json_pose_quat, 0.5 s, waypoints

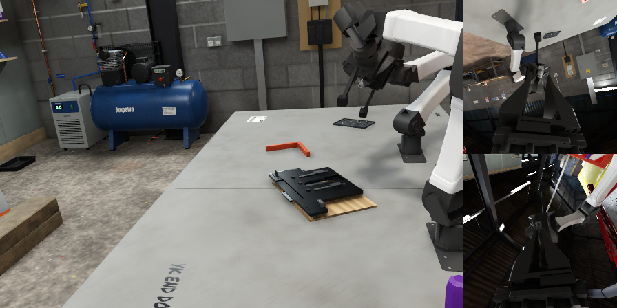R 222 -61 293, 27 93 25, -83 35 -44, 10. L 234 -13 305, -13 -87 -47, 83 -35 43, 29. Camera 276 1222 540, 25 -91 -32, -97 -23 -10
{"right": {"position": [0.222, -0.061, 0.293], "rotation": [0.725, -0.473, 0.389, 0.316], "gripper": 0.010}, "left": {"position": [0.234, -0.013, 0.305], "rotation": [0.423, 0.770, 0.380, -0.290], "gripper": 0.029}}

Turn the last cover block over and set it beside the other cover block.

{"right": {"rotation": [0.725, -0.473, 0.390, 0.315], "gripper": 0.006}, "left": {"position": [0.231, -0.024, 0.298], "rotation": [0.421, 0.771, 0.378, -0.292]}}
